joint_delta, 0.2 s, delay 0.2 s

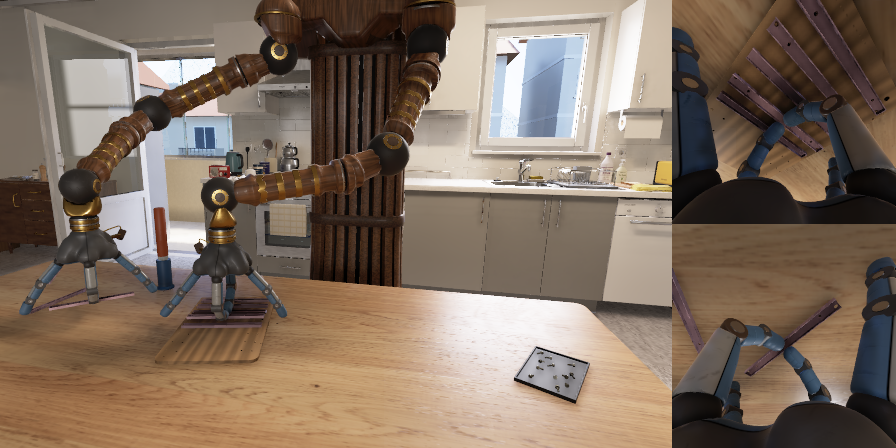R joints 67 66 -112 75 69 -64 -28, 635 -531 31, 0 0 -100, 70 71 0, 6, tips 0 -13 163, 132 0 169, 0 13 163, -132 0 169. L joints -8 43 -67 60 38 -81 77, 611 -189 18, 2 0 -100, -97 -26 -2, 6, tips 0 13 164, 138 0 165, 0 -13 164, -132 0 168. Torso joints 491. Base. Camera 1362 241 408, -96 -21 -20, -22 98 1

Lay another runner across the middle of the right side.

R500500500499500500500494t500502498i500500499m500496497r500500500 L503502488495508514501494t500497497i500500500m500505497r500500500
